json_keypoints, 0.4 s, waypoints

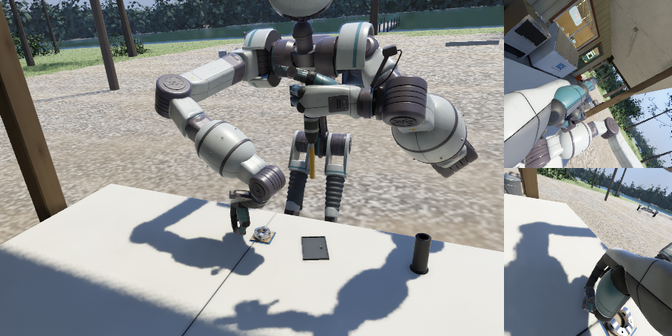R 609 -77 27, 19 -16 -97, -71 -71 -2, 0, tips 25 50 133, 28 66 135, 9 55 87. L 666 151 512, -58 -82 1, -81 57 8, 0, tips 84 -118 98, 32 -44 78, 7 -44 74. Base. Camera 1448 436 675, -81 -43 -39, -43 90 -8
{"right": {"points": [585.6, -58.2, 143.6, 615.9, -70.3, 27.7, 601.8, -84.5, 27.2], "thumb": [24.8, 50.0, 133.0], "index": [27.7, 66.3, 135.0], "middle": [8.9, 54.6, 86.6]}, "left": {"points": [735.2, 248.7, 510.8, 657.9, 156.3, 512.4, 674.2, 144.8, 510.8], "thumb": [84.1, -117.6, 98.4], "index": [31.8, -44.1, 78.1], "middle": [6.7, -43.6, 74.1]}, "base": [0.0, 0.0, 0.000]}

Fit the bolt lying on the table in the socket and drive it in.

{"right": {"points": [595.3, -49.1, 156.1, 620.3, -73.0, 40.8, 602.6, -82.3, 40.6], "thumb": [25.3, 51.1, 132.9], "index": [27.7, 65.4, 134.6], "middle": [8.9, 54.7, 86.0]}, "left": {"points": [735.0, 248.2, 512.6, 657.7, 155.9, 513.3, 674.1, 144.4, 511.8], "thumb": [83.2, -118.2, 98.5], "index": [32.4, -49.2, 73.5], "middle": [6.8, -48.5, 69.1]}, "base": [0.1, 0.0, 0.000]}
